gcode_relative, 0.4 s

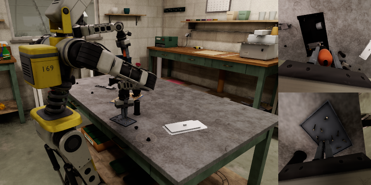R 384 -15 775, 0 0 -100, -94 34 0, 6. L 581 187 1117, 26 -3 -96, -10 -99 0, 34. Base. Camera -368 -923 1336, 66 68 -32, 72 -70 0

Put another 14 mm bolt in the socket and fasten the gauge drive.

T1 G91 G1 X0.0 Y0.0 Z0.0 A0.0 B0.0 C0.0 S0.2
T2 G91 G1 X0.5 Y0.3 Z-4.9 A0.0 B0.0 C0.0 S23.0
